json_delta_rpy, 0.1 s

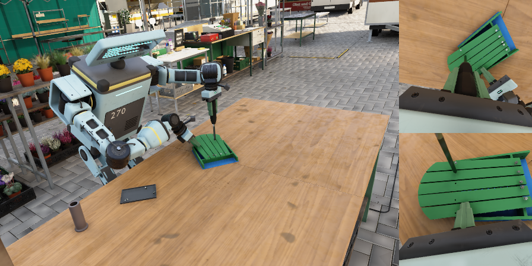R 438 153 807, 31 54 -78, 87 -50 0, 0. L 482 249 958, 0 0 -100, 0 -100 0, 32. Base. Camera 1285 -902 1484, -56 72 -41, 81 58 -9

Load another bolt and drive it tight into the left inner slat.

{"left": {"position": {"x": 0.6, "y": -0.5, "z": 0.0}, "grip": 0.00}}
